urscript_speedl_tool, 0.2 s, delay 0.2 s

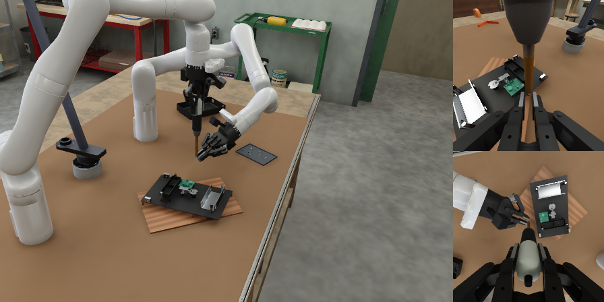R -65 522 1153, 1 100 1, -46 1 -89, 30. L -43 712 1167, -73 52 -44, -51 0 86, 11. Camera 829, 3 51 86, 100 -6 0

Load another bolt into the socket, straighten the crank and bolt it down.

speedl(in_tool([0.003, 0.020, -0.011, 0.00, 0.00, 0.00]), a=5) # right
rq_move(193) # right
speedl(in_tool([-0.015, 0.004, -0.096, -0.07, -0.12, 0.07]), a=5) # left
rq_move(222) # left
